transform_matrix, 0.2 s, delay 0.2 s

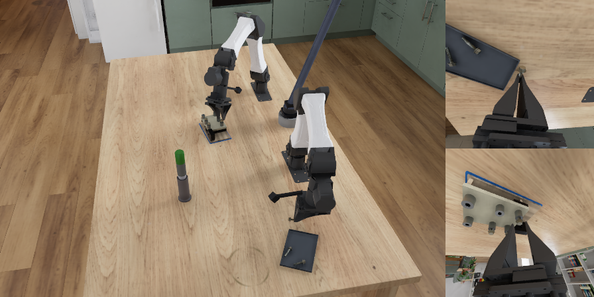R 306 10 75, 22 32 -92, -77 63 3, 22. L 162 620 54, 6 -7 -100, -18 -98 6, 4. Camera 510 1535 1064, -11 -79 -60, -99 16 -4
right matrix: -0.594 -0.774 0.218 0.306 -0.707 0.632 0.318 0.010 -0.384 0.035 -0.923 0.075; gripper: 0.022
left matrix: 0.982 -0.181 0.057 0.162 -0.177 -0.982 -0.071 0.620 0.069 0.060 -0.996 0.054; gripper: 0.004

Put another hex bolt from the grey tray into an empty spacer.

right matrix: -0.529 -0.833 0.164 0.305 -0.703 0.538 0.465 0.064 -0.476 0.131 -0.870 0.103
left matrix: 0.908 -0.399 0.131 0.189 -0.371 -0.908 -0.195 0.552 0.197 0.129 -0.972 0.058; gripper: 0.000
